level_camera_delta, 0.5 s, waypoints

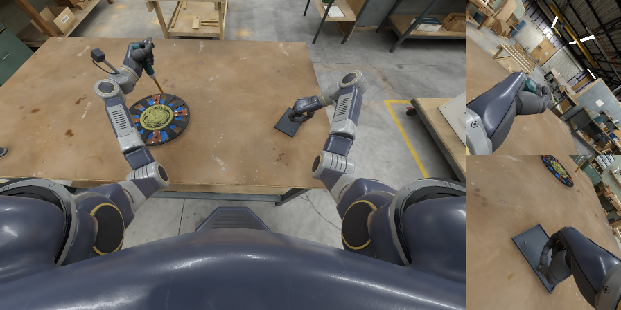R 290 570 450, 0 100 0, -98 0 20, 0, tips 18 41 105, 19 54 106, 7 45 63, -10 43 56, -22 42 51. L -267 329 594, 86 -1 51, 51 13 -85, 0, tips 34 -65 102, 20 -41 65, 5 -39 66, -9 -34 61, -23 -33 59. Base. Head 0 64. Camera 1350, 0 90 44, 100 0 0

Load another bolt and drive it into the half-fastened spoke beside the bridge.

R500497500500501500500t502512492i503488492m500500500r500500500l500500500 L502500499499500500500t500498498i500495490m500494489r499489493l500490492 B500500500 E499500
